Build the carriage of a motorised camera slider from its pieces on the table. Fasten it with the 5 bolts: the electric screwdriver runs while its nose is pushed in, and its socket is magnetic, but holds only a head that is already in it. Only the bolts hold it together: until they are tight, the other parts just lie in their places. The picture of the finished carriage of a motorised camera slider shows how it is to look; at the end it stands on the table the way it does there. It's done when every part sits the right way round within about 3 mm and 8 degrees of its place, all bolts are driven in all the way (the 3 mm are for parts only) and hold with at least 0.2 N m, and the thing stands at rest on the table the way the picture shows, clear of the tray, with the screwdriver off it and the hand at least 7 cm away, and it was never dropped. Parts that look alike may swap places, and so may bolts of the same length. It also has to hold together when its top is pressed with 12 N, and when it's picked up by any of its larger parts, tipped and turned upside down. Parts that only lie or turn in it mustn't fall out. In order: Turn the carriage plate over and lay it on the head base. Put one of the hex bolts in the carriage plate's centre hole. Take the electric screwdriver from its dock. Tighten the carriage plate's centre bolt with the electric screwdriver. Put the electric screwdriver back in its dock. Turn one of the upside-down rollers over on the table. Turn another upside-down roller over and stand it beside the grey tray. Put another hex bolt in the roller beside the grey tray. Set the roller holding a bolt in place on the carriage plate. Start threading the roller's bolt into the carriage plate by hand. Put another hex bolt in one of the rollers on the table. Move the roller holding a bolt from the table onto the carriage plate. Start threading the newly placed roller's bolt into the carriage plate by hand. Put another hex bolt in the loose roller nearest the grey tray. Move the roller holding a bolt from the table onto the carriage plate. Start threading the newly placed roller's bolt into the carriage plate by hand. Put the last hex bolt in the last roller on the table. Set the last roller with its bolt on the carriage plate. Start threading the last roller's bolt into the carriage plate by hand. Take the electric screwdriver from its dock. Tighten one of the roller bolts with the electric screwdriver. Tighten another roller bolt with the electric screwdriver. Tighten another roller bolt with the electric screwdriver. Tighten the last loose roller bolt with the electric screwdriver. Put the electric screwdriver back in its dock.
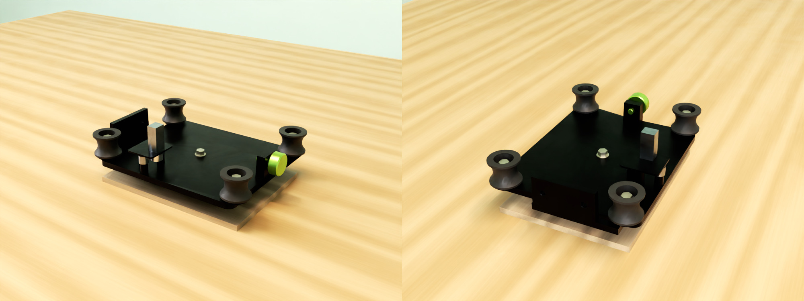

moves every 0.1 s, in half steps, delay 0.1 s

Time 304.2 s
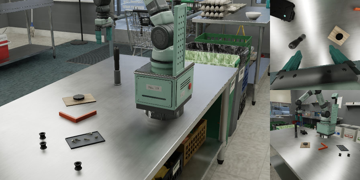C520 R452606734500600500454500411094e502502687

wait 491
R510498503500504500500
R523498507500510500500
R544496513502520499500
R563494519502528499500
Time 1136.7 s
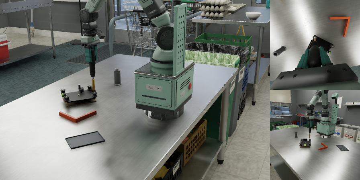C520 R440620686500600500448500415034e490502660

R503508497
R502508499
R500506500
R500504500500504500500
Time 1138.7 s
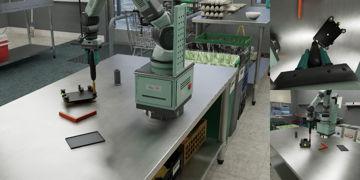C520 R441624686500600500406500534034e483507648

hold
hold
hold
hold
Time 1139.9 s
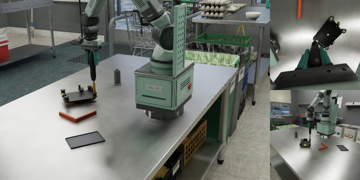C520 R441625686501600500406500534034e482507649

R496512501
R493512502
R493512502
R494514500
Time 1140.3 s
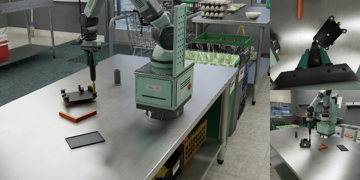C520 R440625686502600499406502534034e481508649

R496514501
R496516501
hold
hold
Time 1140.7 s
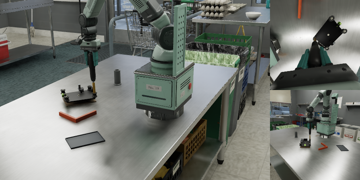C520 R440626687503600499406503534034e481508649

R496514499
hold
hold
R496514501
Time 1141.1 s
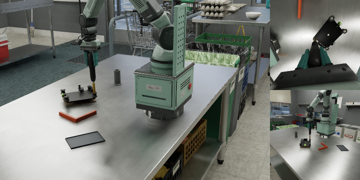C520 R440626686503600499406503534034e480508649

hold
R496516501
hold
R496514499
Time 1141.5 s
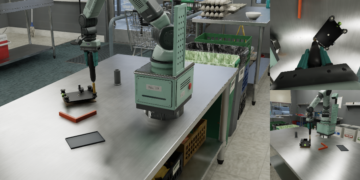C520 R440626687503600499406503533034e480509649

hold
hold
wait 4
Re505494531
hold
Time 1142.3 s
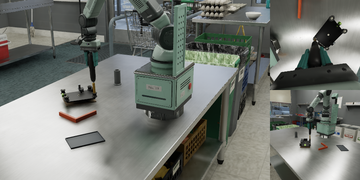C520 R440626686503600499406503534034e481508650

hold
R498514499
R505514497
R507494498
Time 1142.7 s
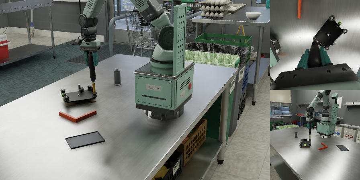C520 R440626686502600499406503534034e482507652

R504452499
R502430501
R501448502
R502482501
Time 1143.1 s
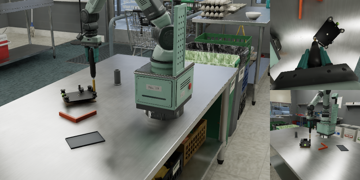C520 R441617686500600500406500534034e490502651

hold
R500498500
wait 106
R490498497500496500500
R479498494500490500500
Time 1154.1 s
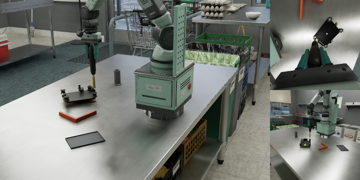C520 R441616686500600500406500534034e489502651

R464496487500480500500
R451496483500470500500
R441496480500464500500
R437496481500462500500
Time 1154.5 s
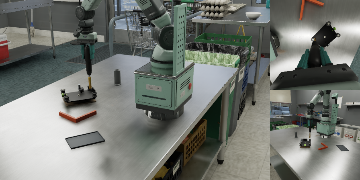C520 R433616684501600500402501518034e485505650

R434494482500462500500
R433496480499460502500
R434498478499462502500
R434498478500462500500
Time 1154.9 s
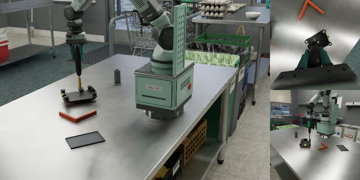C520 R420616680500600500400500490034e478510651

R437498479500464500500
R441500482499464502500
R456506487499474502500
R471514491500484500500
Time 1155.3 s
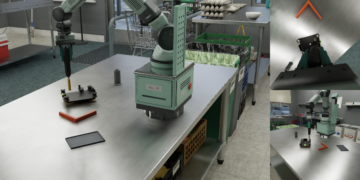C520 R407616676500600500406500466034e472515651

R487512496500492500500
R498506499
R500498500
hold
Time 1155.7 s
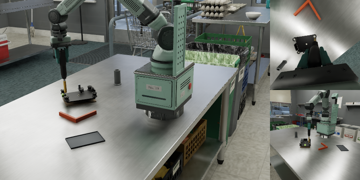C520 R405618675500600500408500461034e470517651

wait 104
R501502496
R502504492
R505506491
R504506493
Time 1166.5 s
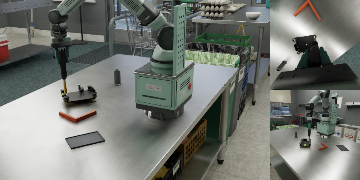C520 R405619674500600500408500461034e470517651

R504506493
R502508494
R501508496
R501508498
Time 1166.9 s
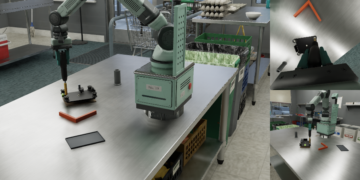C520 R405621673500600500408500461034e470517650

R500506500
R500506500500502500500
R500504500500514500500
R501502498500528500500
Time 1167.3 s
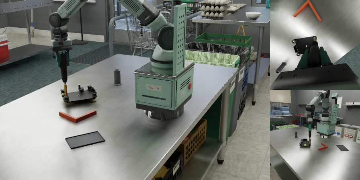C520 R405622673500600500407500462034e469518650

R502502499500536500500
R502502499500542500500
R502502501500564500500
R502502499501590498500
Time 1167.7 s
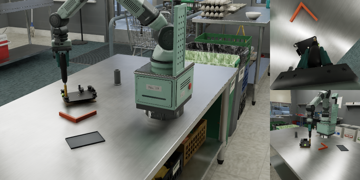C520 R406622673500600500401500489034e469519647

R502502499501584498500
R502502499500562500500
R502504499500568500500
R501504498500590500500e491518466
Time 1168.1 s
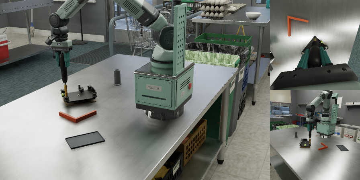C520 R406622673500600500409500542034e468520642

R501504498500586500500
R502502501500560500500
R500500500500530500500
R500502500
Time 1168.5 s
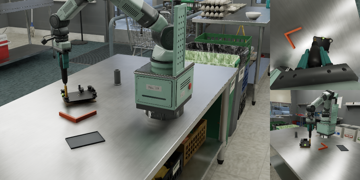C520 R406623672500600500442500581034e467523637

R500504500
R500506500498500499500
R500508500
R500508500
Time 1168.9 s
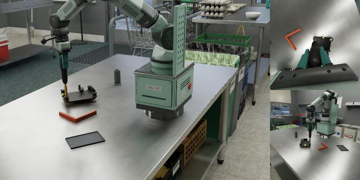C520 R406624673500600500444500583034e467523638

R501508498
hold
hold
hold
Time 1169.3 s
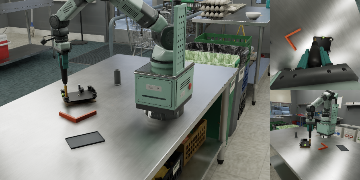C520 R406624672500600500444500583034e467523637

hold
hold
hold
hold
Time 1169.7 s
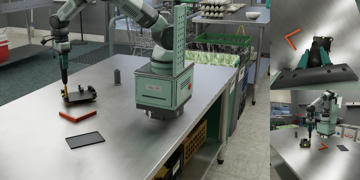C520 R406624672500600500444500583034e467523637

hold
hold
R502510501
R505514504
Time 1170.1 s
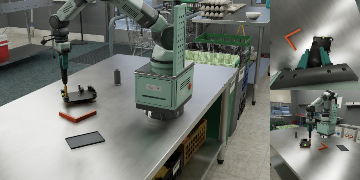C520 R406624672500600500444500583034e467524638

R507514504
R507514506
R508516507
R508518507
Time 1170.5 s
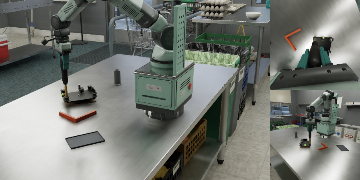C520 R407625673499600499444501583034e467523639

R508518507
hold
R507518504
hold
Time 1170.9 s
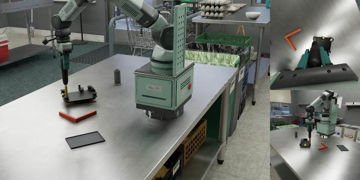C520 R407625674498600498443501582034e467523639

R507520504
hold
hold
hold
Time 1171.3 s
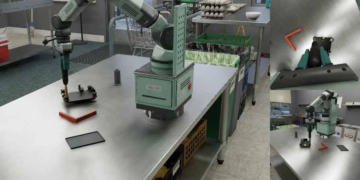C520 R407625674498600498443501582034e467523640

hold
hold
R507520504
hold
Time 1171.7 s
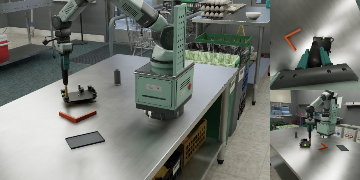C520 R407626674498600498443501582034e467523639

hold
hold
hold
R507520504
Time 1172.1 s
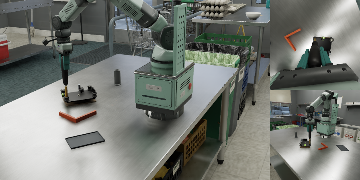C520 R407626674498600498443501582034e467523640

hold
hold
hold
hold
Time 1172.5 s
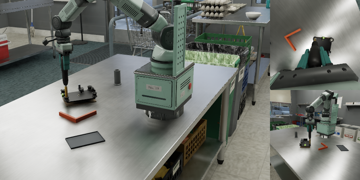C520 R407626674498600498443501582034e467523640

hold
hold
Re496500520
hold
hold
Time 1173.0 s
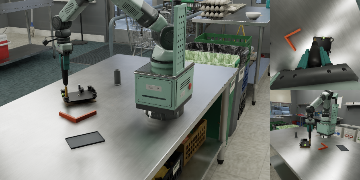C520 R407626674498600498444501583034e467521643

R504520501
R499520496
R494506492
R493466494
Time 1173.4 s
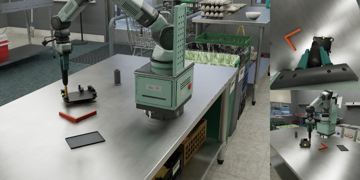C520 R406626673500600499444501583034e467522642

R495434496
R498444499
R500476500
hold
